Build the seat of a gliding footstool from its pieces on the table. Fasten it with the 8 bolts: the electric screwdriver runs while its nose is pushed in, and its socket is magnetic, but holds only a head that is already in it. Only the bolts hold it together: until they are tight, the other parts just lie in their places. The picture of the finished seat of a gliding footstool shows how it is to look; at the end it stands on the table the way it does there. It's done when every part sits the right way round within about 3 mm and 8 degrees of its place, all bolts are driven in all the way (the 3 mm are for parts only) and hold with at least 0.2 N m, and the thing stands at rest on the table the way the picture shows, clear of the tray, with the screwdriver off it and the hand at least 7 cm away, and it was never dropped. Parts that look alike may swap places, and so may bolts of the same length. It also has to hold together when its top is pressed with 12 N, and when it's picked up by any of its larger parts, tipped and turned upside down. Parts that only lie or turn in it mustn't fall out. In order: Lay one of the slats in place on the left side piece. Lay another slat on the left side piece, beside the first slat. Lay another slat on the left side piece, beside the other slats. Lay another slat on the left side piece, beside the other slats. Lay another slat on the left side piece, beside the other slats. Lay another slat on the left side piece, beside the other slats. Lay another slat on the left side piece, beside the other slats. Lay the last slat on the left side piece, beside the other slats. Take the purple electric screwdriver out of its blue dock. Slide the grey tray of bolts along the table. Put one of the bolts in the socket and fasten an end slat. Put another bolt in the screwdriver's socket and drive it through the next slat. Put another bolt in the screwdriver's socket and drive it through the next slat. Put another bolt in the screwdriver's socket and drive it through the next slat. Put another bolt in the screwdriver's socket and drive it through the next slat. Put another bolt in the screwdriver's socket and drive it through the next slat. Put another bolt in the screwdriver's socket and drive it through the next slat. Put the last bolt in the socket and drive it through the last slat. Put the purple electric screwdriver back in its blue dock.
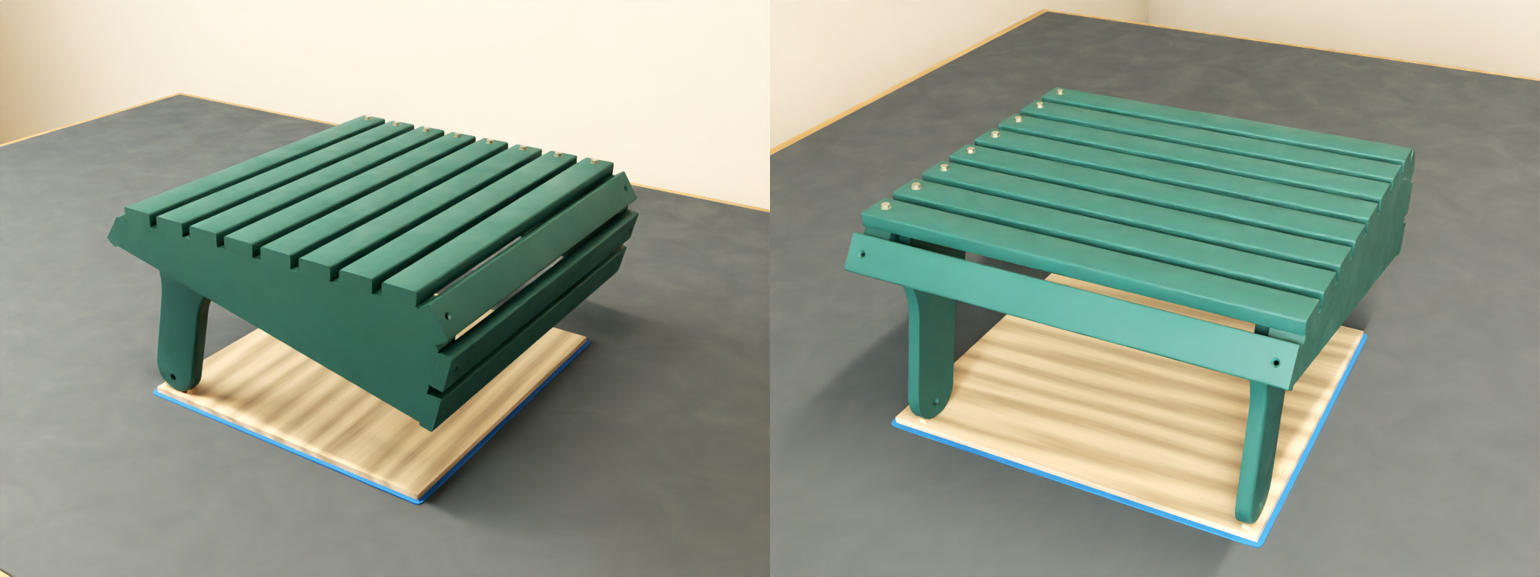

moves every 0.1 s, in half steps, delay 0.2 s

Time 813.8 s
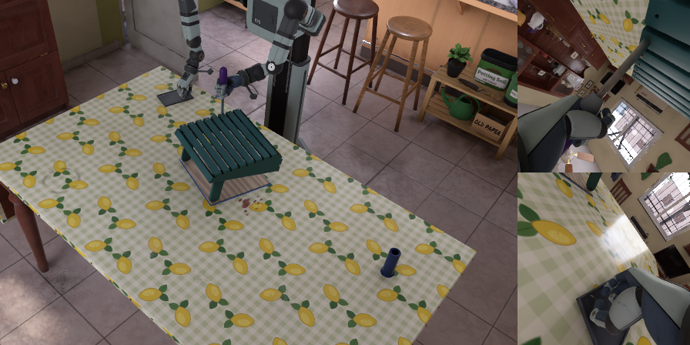C543 R444856759500600500442500418002t515529591i515550592m505536562r492534555e443741793 L486784661464509407593493464000t529447587i516470559m504471558r492473554e556716711

R501506502
R501508502
R502506499
R500504500
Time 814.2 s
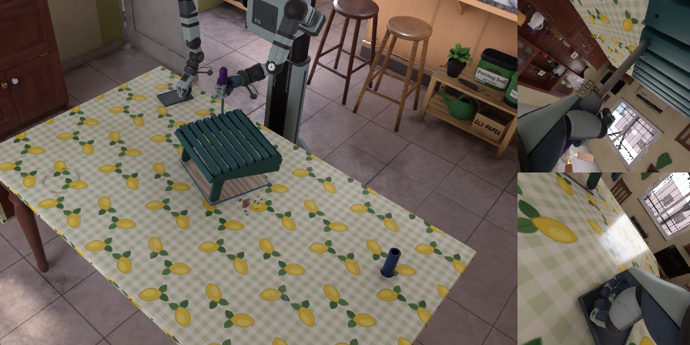C543 R444858759500600500442500419002t515529591i515550592m505536562r492534555e443742793 L486784661464509407593493464000t529447587i516470559m505471558r492473554e556716711

hold
R501502502
hold
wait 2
Ri500499501
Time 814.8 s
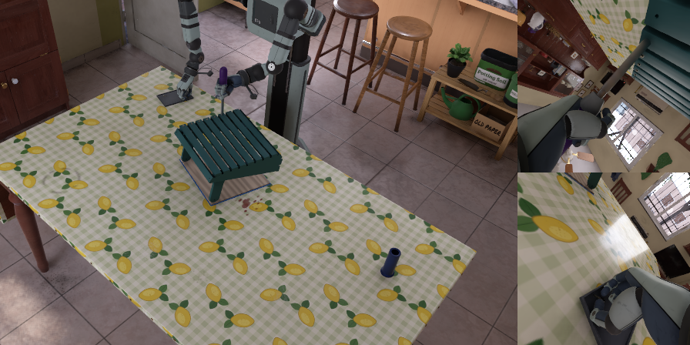C543 R444859759500600500442500419001t515529590i515549591m505536562r492534555e443743792 L486784661464509407593493464000t529447587i516470559m505471558r492473554e555716711

Ri500499500 Li501492489
Rt500503499i500497499m500500499r500500499
Rt501505498i501495498m500500497r500500497
R501502502
R501502502t500504498m500500497 Lm499491492
Rt500502499m500500497r500500498
R501502502t500501500i500499500r500500498
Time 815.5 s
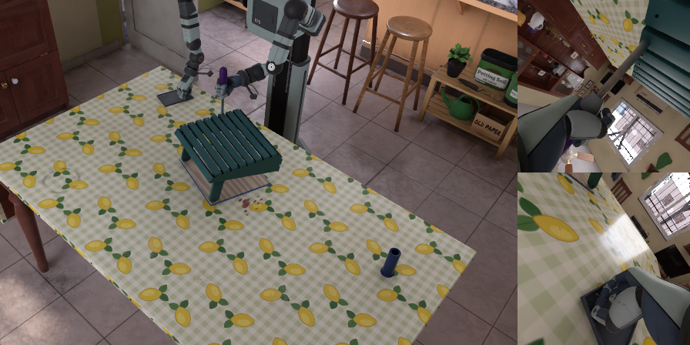C543 R444859759500600500442500419000t515533589i516545590m505536559r492534553e443743792 L486784661464509407593493464000t529447587i516470559m505471558r492473554e556716711

Rm500500498r500500498
Rt500501500m500501498r500501498
L502510504
Lm501491493
